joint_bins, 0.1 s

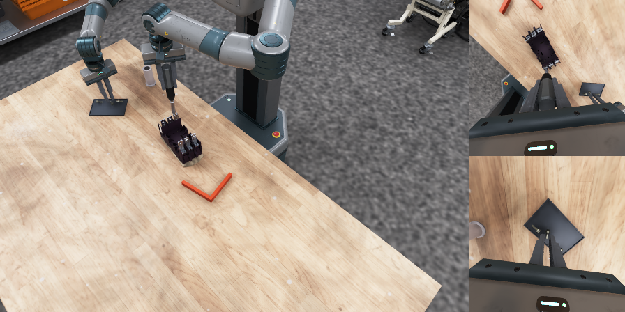R joints 58 29 -71 86 -118 91 -30, 641 -173 34, 0 0 -100, 99 -13 0, 13. L joints 90 41 -87 116 93 -89 -45, 537 162 261, -2 -7 -100, 86 -50 2, 29. Torso joints 747. Base. Camera 1005 968 1083, -41 -42 -81, -72 70 0

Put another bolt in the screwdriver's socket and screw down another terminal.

127 128 128 128 128 127 128 25 128 128 128 128 128 128 128 0 128 128 128 128
